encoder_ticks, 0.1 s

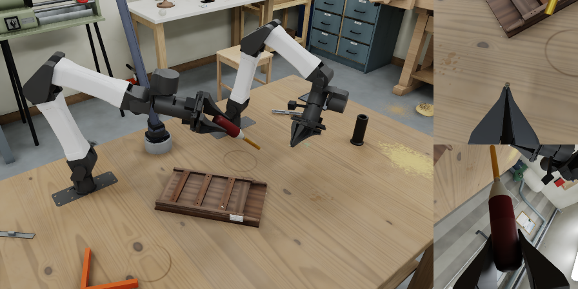R joints 54 -12 126 -12 97 36, 321 63 233, 67 71 -20, -52 65 56, 35. L joints -25 13 109 62 56 62, 374 304 93, 19 -53 -83, -98 -3 -20, 2. Camera 1027 -464 782, -67 47 -58, 59 81 -2
2657,1912,3482,1908,3150,2462,35,1767,2196,3284,2753,2684,2759,2

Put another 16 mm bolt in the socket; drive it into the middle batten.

2657,1912,3482,1908,3150,2462,30,1827,2153,3356,2724,2650,2811,1
